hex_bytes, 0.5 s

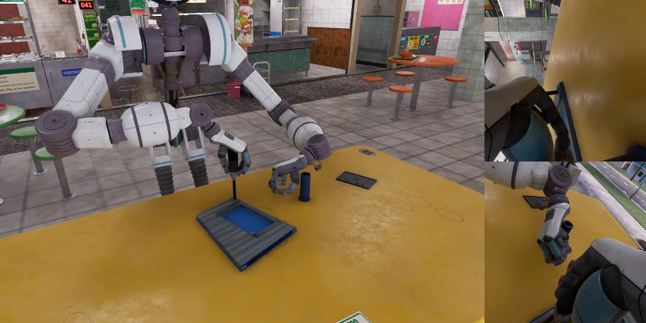R -44 553 1136, -1 100 5, 99 2 -16, 24, tips 21 30 152, 34 73 154, 8 77 153. L 130 651 1116, -28 55 -79, 94 0 -34, 0, tips 25 -50 133, 28 -66 135, 9 -56 80. Base. Camera 1458, -1 42 91, 100 3 0

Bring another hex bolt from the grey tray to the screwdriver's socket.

8137FB7927FC8096D8ED98008008008008008008008008008027FF806800800800FFF800800800800800800800800800800800800
